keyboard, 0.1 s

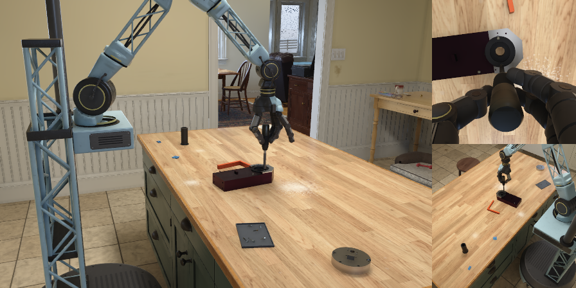R 206 409 1574, 2 100 4, 96 -3 29, 17, tips 0 -23 175, 30 12 177, 0 18 178, -30 95 176. Camera 1362, 0 26 96, 100 0 0

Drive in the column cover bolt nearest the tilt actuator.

> x15
